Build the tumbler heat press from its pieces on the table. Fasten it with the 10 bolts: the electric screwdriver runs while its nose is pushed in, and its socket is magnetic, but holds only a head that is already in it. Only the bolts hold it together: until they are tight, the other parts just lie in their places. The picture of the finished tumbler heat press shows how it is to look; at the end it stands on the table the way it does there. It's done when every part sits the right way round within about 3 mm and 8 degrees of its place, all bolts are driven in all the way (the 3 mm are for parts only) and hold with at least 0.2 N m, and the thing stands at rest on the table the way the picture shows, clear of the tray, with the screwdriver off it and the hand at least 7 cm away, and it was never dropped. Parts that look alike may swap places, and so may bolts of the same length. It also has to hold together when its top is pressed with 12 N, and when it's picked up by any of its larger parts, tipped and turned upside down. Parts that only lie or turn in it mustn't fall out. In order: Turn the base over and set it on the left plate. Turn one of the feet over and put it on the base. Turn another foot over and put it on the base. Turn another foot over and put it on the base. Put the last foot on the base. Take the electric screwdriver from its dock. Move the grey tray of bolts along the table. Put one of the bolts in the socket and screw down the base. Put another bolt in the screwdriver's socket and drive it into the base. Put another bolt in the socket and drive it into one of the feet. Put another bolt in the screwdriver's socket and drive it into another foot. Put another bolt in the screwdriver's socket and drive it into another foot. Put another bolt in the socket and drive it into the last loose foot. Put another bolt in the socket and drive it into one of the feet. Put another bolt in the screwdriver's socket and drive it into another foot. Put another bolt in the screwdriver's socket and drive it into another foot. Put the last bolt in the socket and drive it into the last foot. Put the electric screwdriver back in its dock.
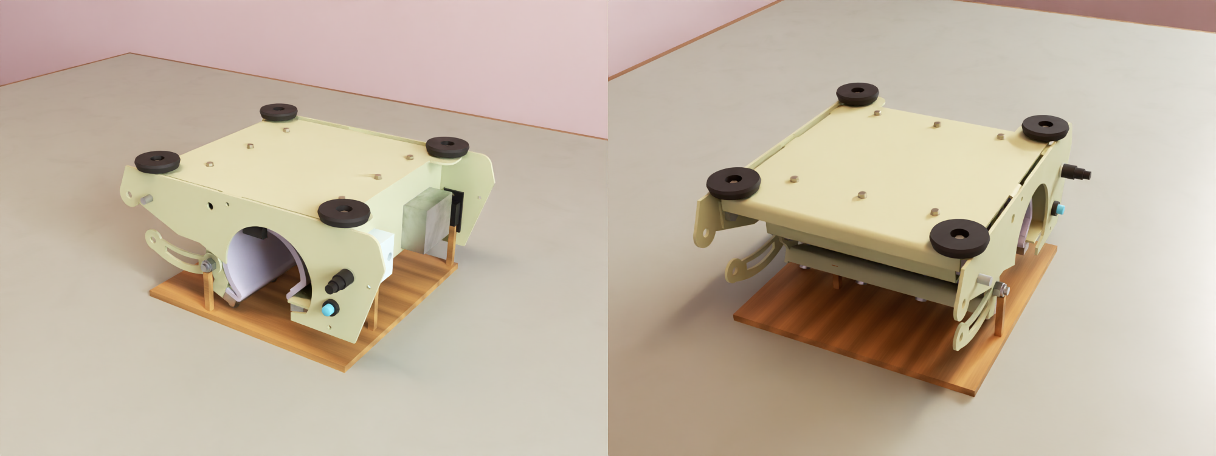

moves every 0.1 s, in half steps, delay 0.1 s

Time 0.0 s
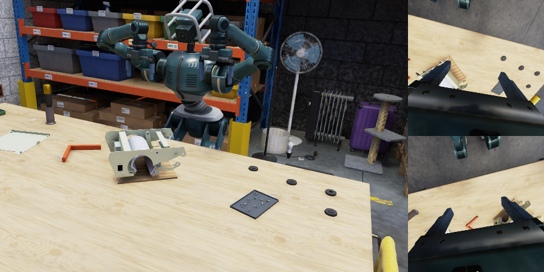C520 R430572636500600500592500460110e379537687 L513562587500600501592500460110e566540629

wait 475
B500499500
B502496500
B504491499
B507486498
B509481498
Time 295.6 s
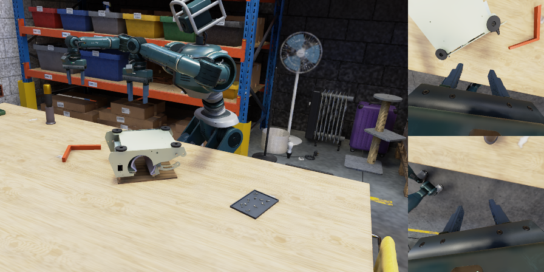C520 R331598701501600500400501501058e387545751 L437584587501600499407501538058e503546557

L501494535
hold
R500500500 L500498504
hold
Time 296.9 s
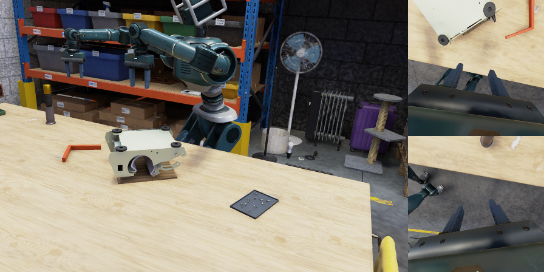C520 R331585701500600500400500502058e387532751 L438569593501600500408501538058e501533558

R500440500e496438503 L500440500e497440496
R500446500e495446504 L500448500e498446495
R500458500e494456503 L500460500e498456495
R500474500e494472503 L500474500
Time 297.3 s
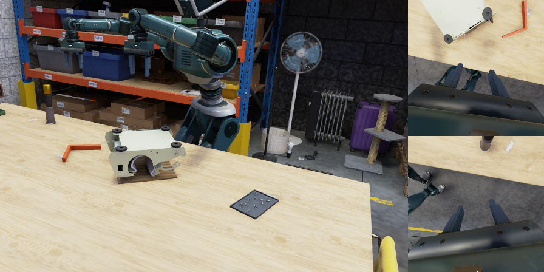C520 R331574701500600500400500502058e387521750 L438558593501600500408501538058e501522558

Le498488495
hold
hold
hold
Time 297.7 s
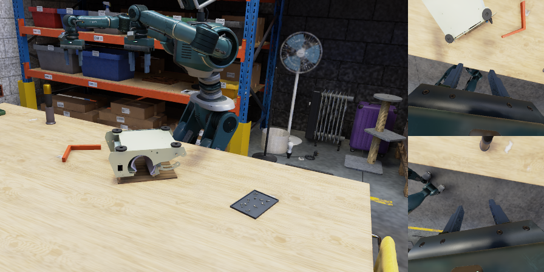C520 R331573701500600500400500502058e387519751 L438557593501600500408501538058e500520558

hold
L500498500
B501497505
B504491516
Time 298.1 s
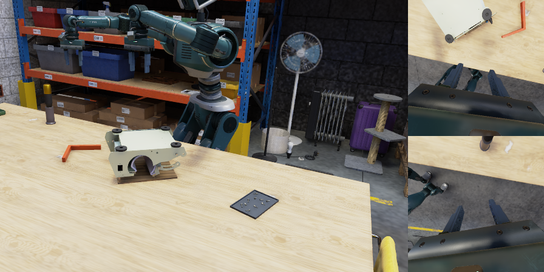C520 R331573701500600500400500502058e387519751 L438557593501600500408501538058e500520558

B508483530
B512476541
B514471550
B516469555
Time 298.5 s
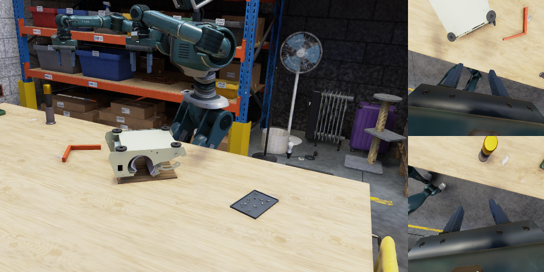C520 R323573689500600500400500492058e377519746 L440557592501600500404501529058e505520562

B516469555
B515472550
B512476543
B508483531
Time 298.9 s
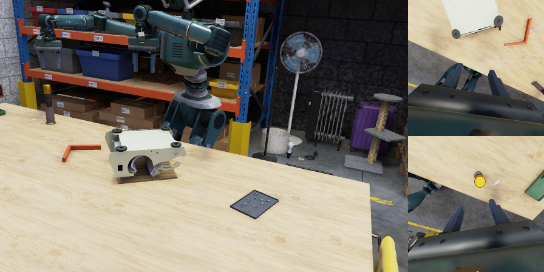C520 R312573667501600500403501475058e353519730 L443557591501600501401501513058e513520573

B504491517
hold
hold
hold
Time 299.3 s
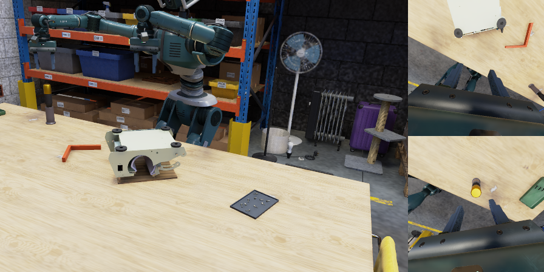C520 R311573663501600500404501472058e350519727 L444557591501600501400501510058e515520576

hold
hold
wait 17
R500506500
R501516498
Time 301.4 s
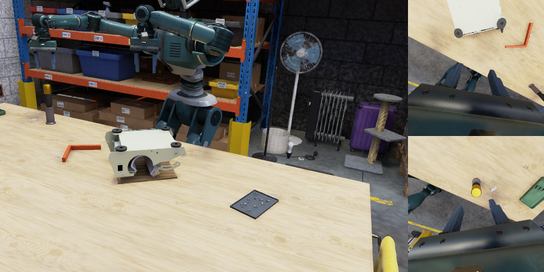C520 R311573663500600500404500473058e350519727 L444557591501600501400501510058e515520575

R501532498
R500544496
R498550495
R498552495
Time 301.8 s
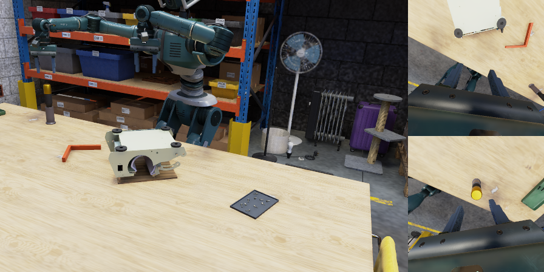C520 R311579662501600500404501473058e349521727 L444557591501600501400501510058e515520575

R498556495
R500560496
R498566499
R499572502
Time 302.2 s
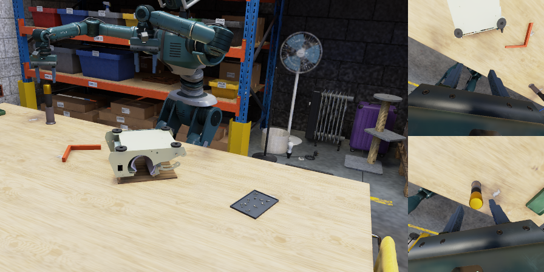C520 R311591661500600500404501473058e349526725 L444557591501600501400501510058e515520575

R499574502
R498568499
R498554499
R501536498
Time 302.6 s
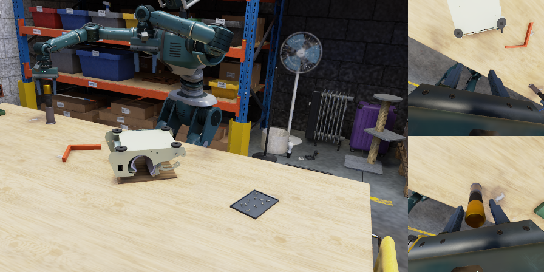C520 R311606662501600500404501473058e349533723 L444557591501600501400501510058e515520575

R500518500
hold
hold
hold
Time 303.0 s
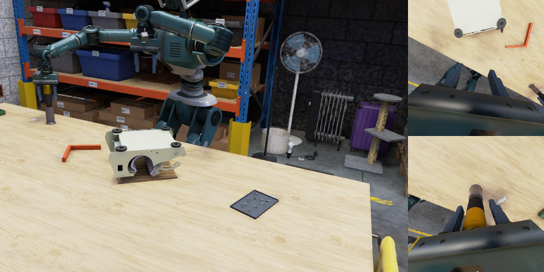C520 R311611661500600500404500473058e349535723 L444557591501600501400501510058e515520575

hold
R500500500
R500504500
R501506498
R501508498
R500506500
R500506500
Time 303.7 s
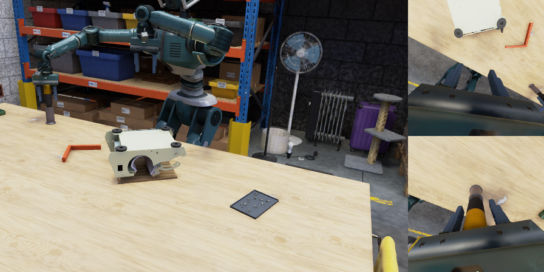C520 R311612661500600500404500473058e349536722 L444557591501600501400501510058e515520575

R500506500
R501506498
R500500500
hold
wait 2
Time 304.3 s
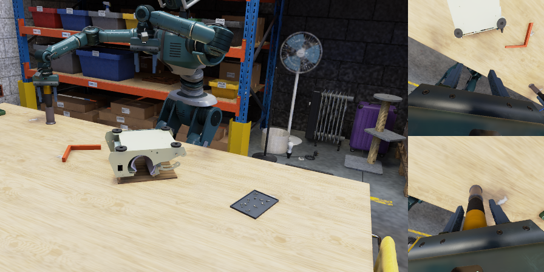C520 R311613661500600500404500473058e349536722 L444557591501600501400501510058e515520575

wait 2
R502500501500500500460
R502500501500500500460
R500500500500500500460
R500500500500500500460
R500500500500500500462
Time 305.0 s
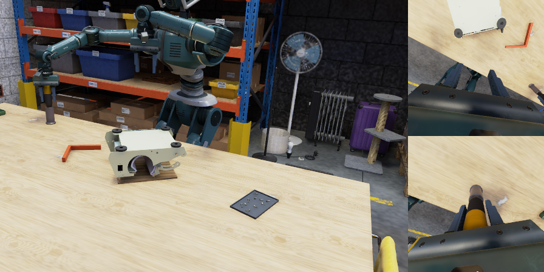C520 R311613661500600500404500473038e349536722 L444557591501600501400501510058e515520575

hold
R500498500
R500488500
R500472500
R500448500
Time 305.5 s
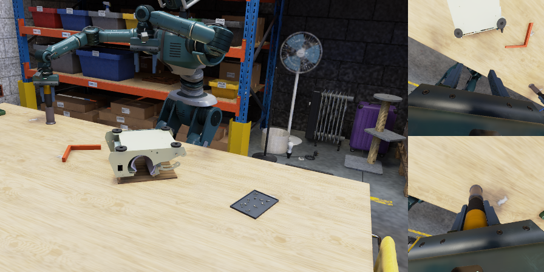C520 R311612661500600500404501472034e349535723 L444557591501600501400501510058e515520575

R500428500
R501414498
R501408498
R498406499
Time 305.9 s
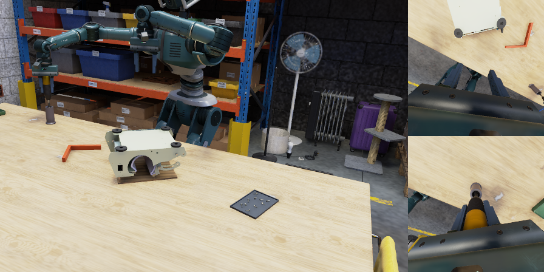C520 R311596661500600500404500473034e349528725 L444557591501600501400501510058e515520575

R498408499
R500418500
R501432498
R500454500
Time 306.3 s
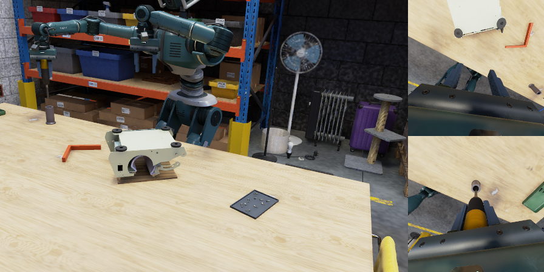C520 R311578661500600500404500473034e349522726 L444557591501600501400501510058e515520575

R500470500
R502484501
hold
hold
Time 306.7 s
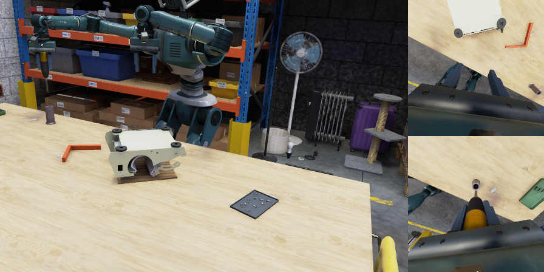C520 R311573661500600500404500473034e350521725 L444557591501600501400501510058e515520575

hold
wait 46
B499504501
B497510503
B495516505
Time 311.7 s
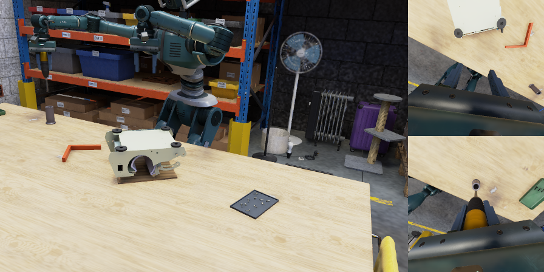C520 R311573661501600500404501472034e350521725 L444557591501600501400501510058e515520575

B493522506
B492527507
B491531509
B490534510
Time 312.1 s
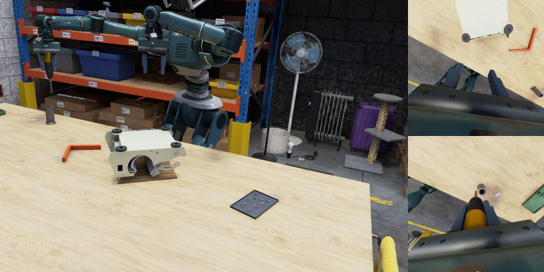C520 R322573653501600500404501471034e361521717 L456557586501600501400501508058e530520571

B490535510
B489536510
B490535510
B490532509
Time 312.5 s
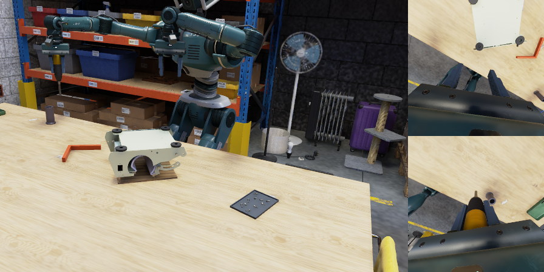C520 R335573643500600500405500468034e371521709 L472557579501600501400501505058e543520567

B491529508
B493524507
B495519506
B496513504
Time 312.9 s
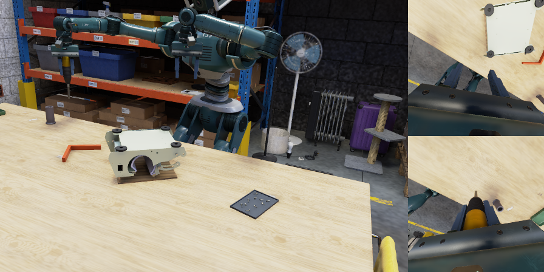C520 R349573634500600500406500466034e383521701 L487557573501600501400501503058e558520563

B498507502
B499504501
B499506502
B497512503
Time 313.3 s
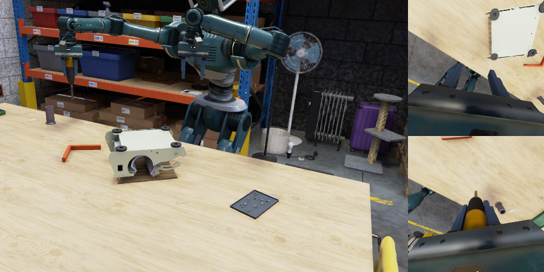C520 R353573631500600500406500465034e387521697 L491557572501600501400501502058e564520561

B496519505
B495525507
B494529509
B493533509
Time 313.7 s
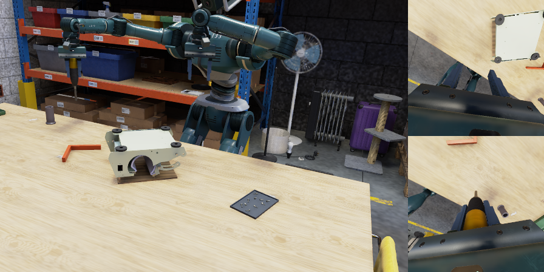C520 R360573625501600500407501464034e392521693 L499557568501600501400501500058e571520559

B493535510
B493536510
B493535510
B493534510
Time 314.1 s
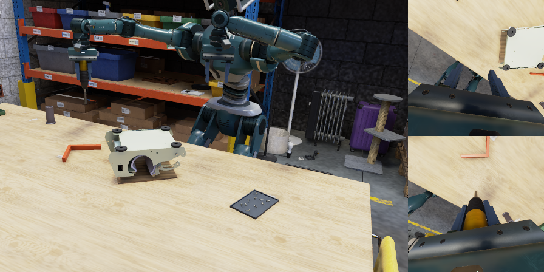C520 R375573614500600500408500461034e406521683 L516557561501600501400501497058e588520554

B494532509
B494528508
B495523507
B496518506
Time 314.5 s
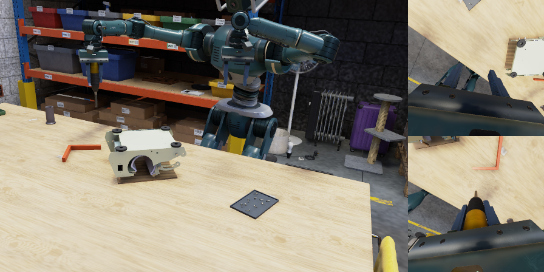C520 R391573603500600500409500458034e420521672 L533557554501600501400501494058e607520549

B498513503
hold
hold
hold
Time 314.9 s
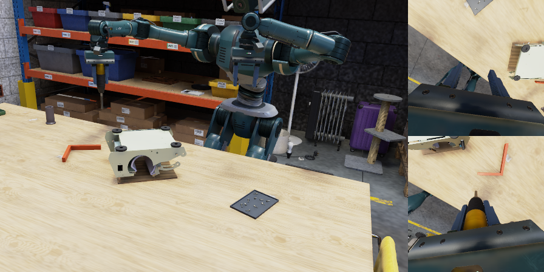C520 R396573600500600500410500457034e423521670 L539557552501600501400501494058e610520548

hold
hold
hold
hold
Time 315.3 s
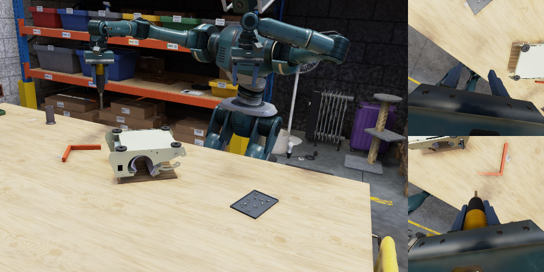C520 R395573600500600500409500458034e423521670 L538557553501600501400501494058e610520548

hold
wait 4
L502504496500502500538
L503512490500504500500
L505524478500506500540
